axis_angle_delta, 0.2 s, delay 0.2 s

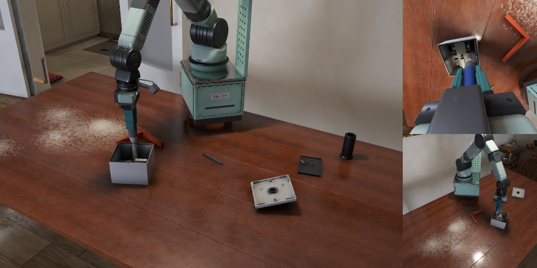R 349 292 183, 0 -1 -100, -29 -96 1, 29. Camera 419 1519 820, -21 -85 -49, -97 24 1

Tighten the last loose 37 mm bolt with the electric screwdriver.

position: 0.0 0.0 0.6; rotation: 0.16 -0.98 -0.11 0.5; gripper: 0.0
